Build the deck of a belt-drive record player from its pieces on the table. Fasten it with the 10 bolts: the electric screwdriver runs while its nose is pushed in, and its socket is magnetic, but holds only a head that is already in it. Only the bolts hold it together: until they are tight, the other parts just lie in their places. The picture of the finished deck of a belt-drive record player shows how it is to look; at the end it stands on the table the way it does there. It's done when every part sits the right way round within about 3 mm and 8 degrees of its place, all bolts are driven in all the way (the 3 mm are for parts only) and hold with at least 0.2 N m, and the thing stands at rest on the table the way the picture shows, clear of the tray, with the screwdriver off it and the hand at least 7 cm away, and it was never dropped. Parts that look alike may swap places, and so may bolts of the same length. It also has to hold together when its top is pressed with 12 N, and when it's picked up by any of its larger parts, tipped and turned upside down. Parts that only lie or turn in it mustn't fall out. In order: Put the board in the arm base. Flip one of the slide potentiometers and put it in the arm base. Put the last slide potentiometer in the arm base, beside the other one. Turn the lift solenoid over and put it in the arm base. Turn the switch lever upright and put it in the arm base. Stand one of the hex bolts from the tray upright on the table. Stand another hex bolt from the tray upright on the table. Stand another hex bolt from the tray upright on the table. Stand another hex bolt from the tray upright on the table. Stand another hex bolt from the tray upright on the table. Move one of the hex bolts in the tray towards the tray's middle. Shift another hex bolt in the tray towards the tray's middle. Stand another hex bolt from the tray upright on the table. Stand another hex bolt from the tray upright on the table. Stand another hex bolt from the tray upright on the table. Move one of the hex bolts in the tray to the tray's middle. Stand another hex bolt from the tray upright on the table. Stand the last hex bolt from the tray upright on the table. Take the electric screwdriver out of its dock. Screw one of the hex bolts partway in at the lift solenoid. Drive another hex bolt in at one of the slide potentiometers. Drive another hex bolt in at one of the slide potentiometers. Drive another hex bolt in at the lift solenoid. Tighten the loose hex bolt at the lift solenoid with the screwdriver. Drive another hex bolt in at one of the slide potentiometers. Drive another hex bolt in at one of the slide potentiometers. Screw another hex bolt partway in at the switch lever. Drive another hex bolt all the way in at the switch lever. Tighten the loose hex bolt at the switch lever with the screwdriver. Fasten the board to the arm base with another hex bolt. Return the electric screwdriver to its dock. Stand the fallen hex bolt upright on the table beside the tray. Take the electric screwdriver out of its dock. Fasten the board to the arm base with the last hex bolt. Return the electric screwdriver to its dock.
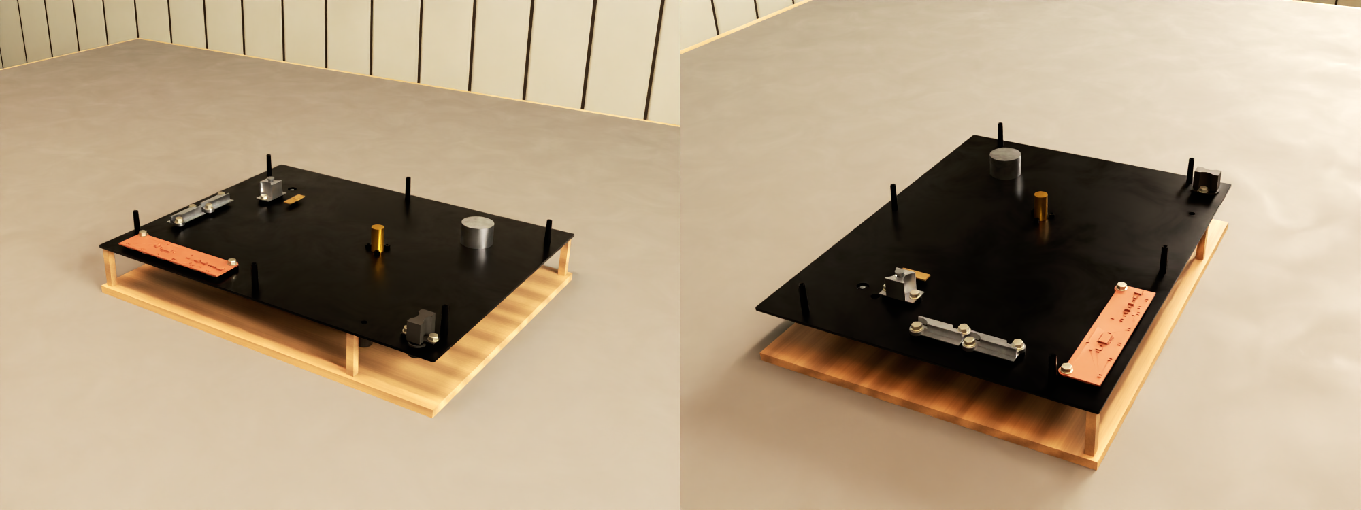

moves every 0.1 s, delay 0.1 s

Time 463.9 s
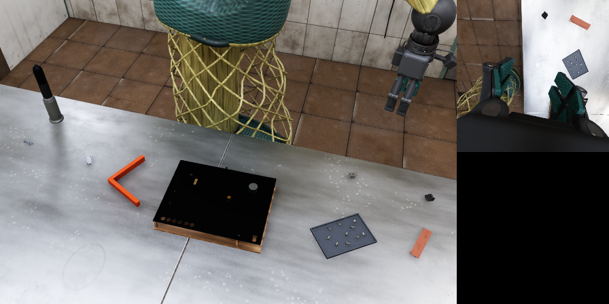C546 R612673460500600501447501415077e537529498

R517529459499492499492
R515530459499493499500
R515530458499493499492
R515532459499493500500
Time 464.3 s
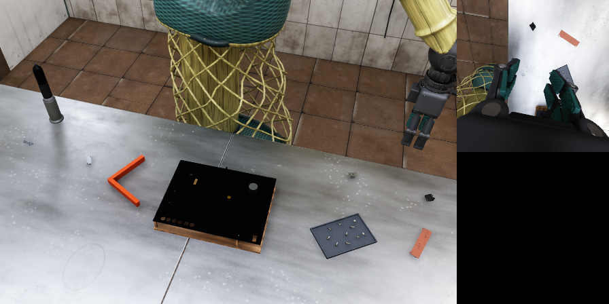C546 R619685442500600501457501410058e543544484

R515533460499493500494
R516534462499493499500e511543473
R515534463499493499500
R515534463499494499500
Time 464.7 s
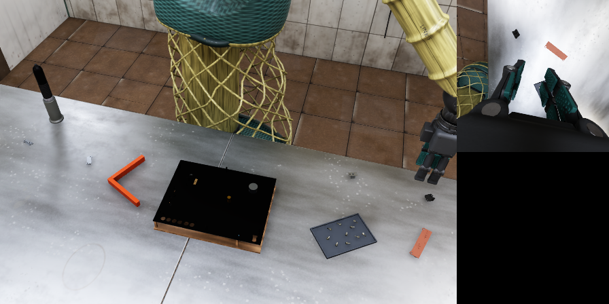C546 R625699425500600501467500406040e549562472

R515535463499494499500
R515535465499494500500
R513534469499494500500
R510529477499496499500
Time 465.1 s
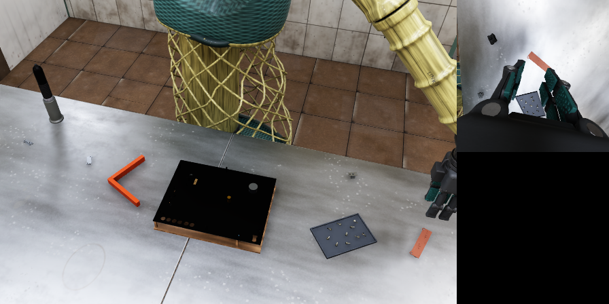C546 R631714409499600501475500403040e554582463

R507523485499497499500
R505516492
R504512496499499499500
R502506499
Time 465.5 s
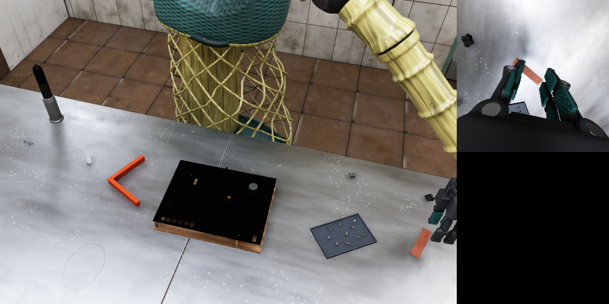C546 R634725401499600500480500402040e557596460

hold
R500499500
hold
hold
